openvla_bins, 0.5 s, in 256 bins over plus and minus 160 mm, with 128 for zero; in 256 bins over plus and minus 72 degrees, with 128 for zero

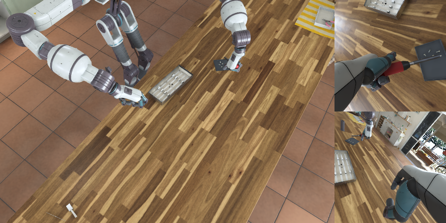R -169 -31 1399, 0 52 86, 100 7 -4, 17, tips 25 32 133, 26 85 135, 9 55 93. L 467 -266 1737, 60 37 71, 67 -72 -19, 0, tips 84 -118 98, 31 -41 84, 7 -41 72. Base. Camera 1469, 0 -51 -86

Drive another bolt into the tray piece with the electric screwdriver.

128 128 128 128 128 128 37 128 128 128 128 128 128 128 128 128 62 122 77 102 129 115 0 128 128 128 128 128 128 128 128 128 128 128 128
